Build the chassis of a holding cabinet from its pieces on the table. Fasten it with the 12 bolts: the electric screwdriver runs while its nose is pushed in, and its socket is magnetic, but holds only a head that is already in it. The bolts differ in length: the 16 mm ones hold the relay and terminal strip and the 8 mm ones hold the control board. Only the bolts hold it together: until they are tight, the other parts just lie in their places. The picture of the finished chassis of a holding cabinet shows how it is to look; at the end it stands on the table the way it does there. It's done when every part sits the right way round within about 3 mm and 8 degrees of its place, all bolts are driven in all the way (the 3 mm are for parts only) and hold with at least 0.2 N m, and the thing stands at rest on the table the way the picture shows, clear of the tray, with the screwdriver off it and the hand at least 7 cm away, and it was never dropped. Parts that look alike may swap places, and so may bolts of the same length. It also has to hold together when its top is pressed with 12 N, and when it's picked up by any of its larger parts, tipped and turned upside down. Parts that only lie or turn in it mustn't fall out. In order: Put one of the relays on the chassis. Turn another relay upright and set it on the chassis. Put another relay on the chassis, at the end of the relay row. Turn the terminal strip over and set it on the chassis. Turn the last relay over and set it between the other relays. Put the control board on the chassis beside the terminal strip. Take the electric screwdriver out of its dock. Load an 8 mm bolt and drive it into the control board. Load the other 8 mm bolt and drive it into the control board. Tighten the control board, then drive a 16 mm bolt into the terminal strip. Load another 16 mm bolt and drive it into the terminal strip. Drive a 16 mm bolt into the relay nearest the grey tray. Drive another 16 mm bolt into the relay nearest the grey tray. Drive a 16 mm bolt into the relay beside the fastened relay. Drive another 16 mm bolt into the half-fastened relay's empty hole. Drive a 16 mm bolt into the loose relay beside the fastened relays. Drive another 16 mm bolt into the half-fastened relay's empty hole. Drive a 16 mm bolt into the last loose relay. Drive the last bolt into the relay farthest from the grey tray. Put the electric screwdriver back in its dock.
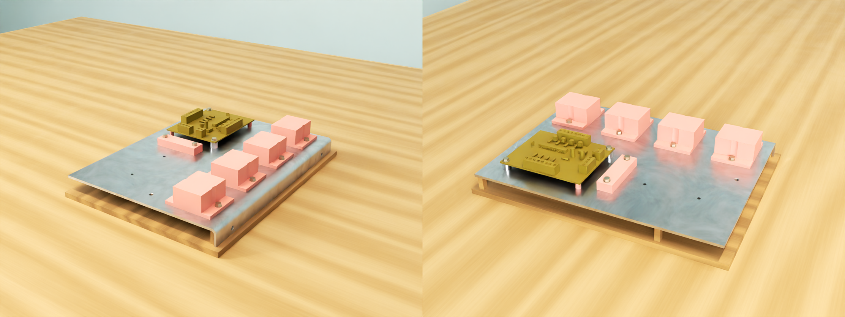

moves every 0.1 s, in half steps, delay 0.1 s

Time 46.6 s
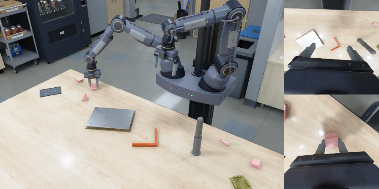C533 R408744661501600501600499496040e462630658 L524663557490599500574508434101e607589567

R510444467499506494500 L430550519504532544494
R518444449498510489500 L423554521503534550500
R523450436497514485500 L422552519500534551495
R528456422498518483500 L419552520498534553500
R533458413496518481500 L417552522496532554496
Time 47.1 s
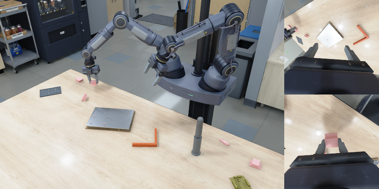C533 R412731648510599499599490486040e466622653 L504677562452587512542534416090e603591561

R538460408496520481500 L420552518492530553500
R537462412496520481500 L429548514490526551497
R537460412496520481500 L428548518488524553500
R537460410499518479500 L422548519487522556500
R536460408499518477500e500502457 L419546522484520560500
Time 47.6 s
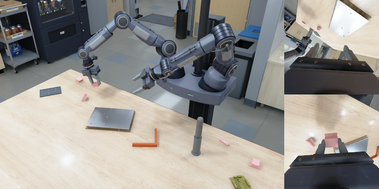C533 R421720624527596493591472468040e468620645 L482691568421557522500535406083e590608539

R533460409501518480500 L423540521482516559497e435650425
R532460407501518480500 L427542524482512559507
R531462411501518478500 L435542522483510556500
R533460411501518478500 L444538518482508549500
R533460413503516480500 L456530514485506540500
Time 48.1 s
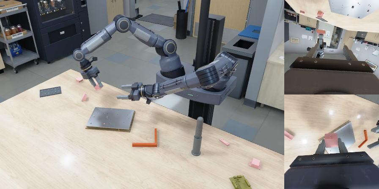C533 R429710599544589488576456453040e469621634 L462703573405515528474512404080e573649521

R528464424502514482500 L469522511489504528500
R519472443501512486500 L482514506494502517500
R513480462500508492500 L493506503498500510500
R510486476499506494500
R507492487
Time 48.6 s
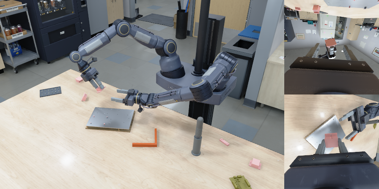C533 R435703582554583484564447445040e468625626 L455708575404499530470500404080e568670521

hold
hold
hold
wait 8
R502500500504506501500
R500504502508514502500
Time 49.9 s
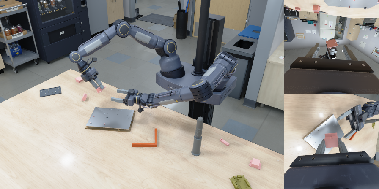C533 R435703581555582484563447444040e468626626 L455708575404499529471500404080e568670521

R500508502516524502500
R499512504524536502500
R497518503532550503500
R493520503537562507500
R493522503539568507500
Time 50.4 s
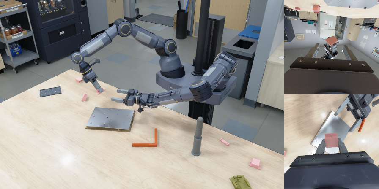C533 R434707582547587485539464415040e470624624 L455708575404499529471500404080e568670521

R493522503537568507500
R493522503536570506500
R493522503533572508500
R491522504533576510500
R491524504531576509500
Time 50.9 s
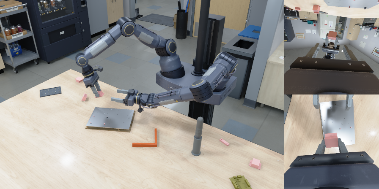C533 R431713583532594489476497403040e475621618 L455708575404499529471500404080e568670521

R493526504526578510500
R495526505524578512500e526502461
R495522505522576511500
R493522503518576512500 L504498501
R493522503515574514500
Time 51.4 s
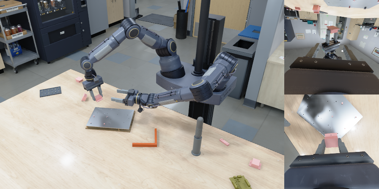C533 R429720584516599495417511445040e482621609 L455708575404499529471500404080e568670521

R493522503513574513500
R495526503511566513500
R495530503507556512500
R498530501504542509500
R500528502503530507500
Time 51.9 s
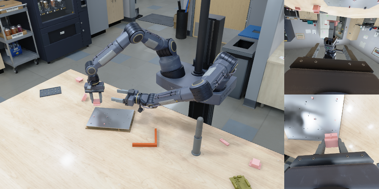C533 R427728584503600499400503505040e487624600 L455708575404499529471500404080e568670521

R501522502503516503500
R504514501
hold
hold
hold
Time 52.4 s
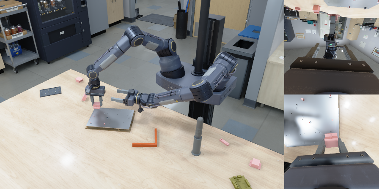C533 R427733584501600501401501515040e488627597 L455708575404499529471500404080e568670521

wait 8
R502500500
R504504501500500502500
R504514501498500501500
R503522503497500503500
R503528505
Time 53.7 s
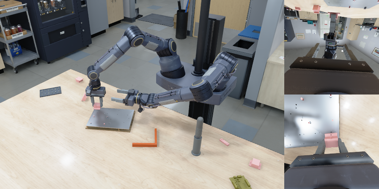C533 R427735584500600500401500515040e487628597 L456708575404499529471500404080e568670521

R504530501
R502524500
R502514500
R502508500
R500504500
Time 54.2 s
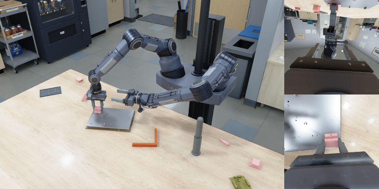C533 R427742584499600499401499515040e485631596 L455708575404499529471500404080e568670521

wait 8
R501502502500500500514
R501502502500500500508
hold
hold
hold
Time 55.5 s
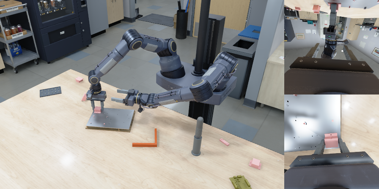C533 R427743584500600499401500514048e485632596 L456708575404499529471500404080e568670521

R502496500
hold
hold
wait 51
R502494500 L502494500
R500486500 L502486500
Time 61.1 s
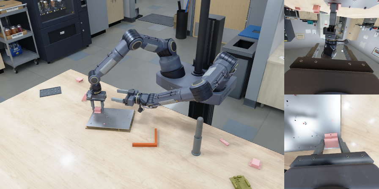C533 R427743584500600499401500514048e485632596 L455708575404499529471500404080e568670521

R500472500 L502480500
R502456499 L502476500
R505446497 L502474500
R502442499 L502474500
R502448500 L502480500
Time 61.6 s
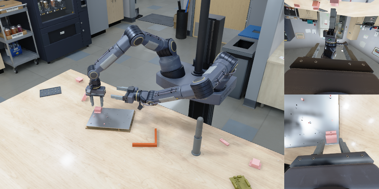C533 R427733584499600499401500514048e487627597 L455703575404499529471500404080e569666521

R501462502 L502488500
R503478503
hold
hold
hold
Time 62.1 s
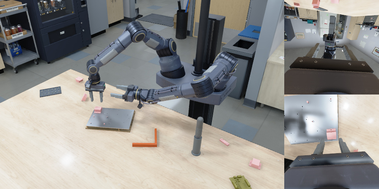C533 R427726584500600499401500514048e490622599 L455701575404499529471500404080e569664521

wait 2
B504494500
B511483500
B519472500
R495502503500500500500 B526462500
B530456500
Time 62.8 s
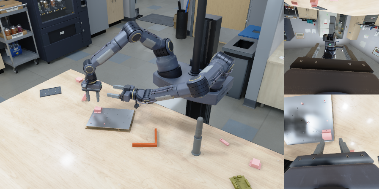C533 R419725584499600499401499514048e481622599 L448700575404499529471500404080e561664521

L501498502 B531453500
B530454500
R504496501 B527459500
B522467500
B515478500
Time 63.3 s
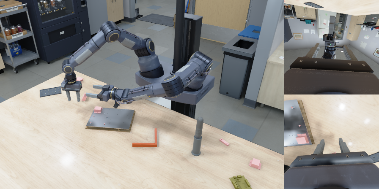C533 R389726587499600499401499514048e453622601 L417701577404499529471500404080e532664523

B507490500
hold
hold
hold
hold
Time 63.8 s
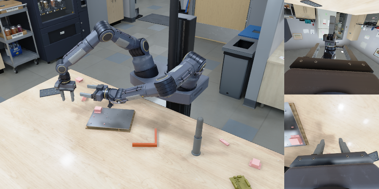C533 R383725587499600499401499514048e446622602 L411700577404499529471500404080e525664523

hold
hold
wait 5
R502498500500500500504
R504498507500506500500
R509498514500516500505
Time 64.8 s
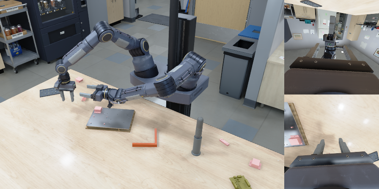C533 R382726587499600499401499514048e445622602 L411701577404499529471500404080e525664524

R516496530500532500500
R524496549500548500506
R530498565500566500500
R535500580500582500503
R535502586500586500500
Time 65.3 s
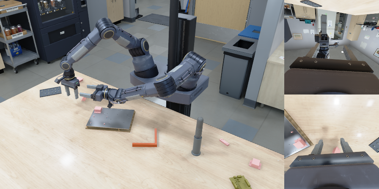C533 R388726599499600500418499557062e448618603 L411701578404499529471500404080e525664524

R537502589500586498500
R535504580500580498500
R533510571500572500500
R524514555500556500500
R514518538500538498504
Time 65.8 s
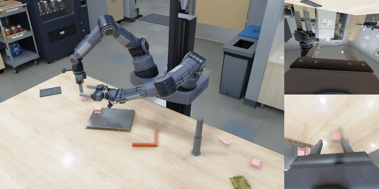C533 R396728620499600500479500598062e450614605 L411701578404499529471500404080e525664524

R507518524500522498500
R504514511
R503508503
R502502500502500500503
R502498500502500500497
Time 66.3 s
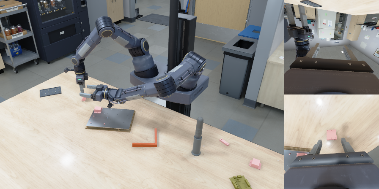C533 R397732625500600500493500600066e447617605 L411701578404499529471500404080e525664524

hold
hold
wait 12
R502500500
R500506500
R500514500498500501500
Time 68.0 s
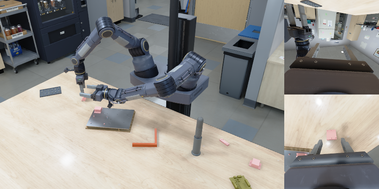C533 R397732624500600501492499600063e448617605 L411701578404499529471500404080e525664524

R502522500
R504530501
R504536501
R502538500
R500536500
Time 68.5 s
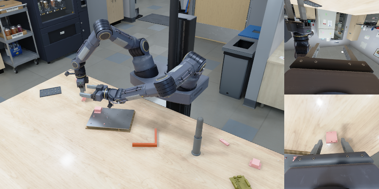C533 R397739624500600500492500600063e443621605 L411701578404499529471500404080e525664524

R500532500
R500520500
R502510500
R504504501
hold
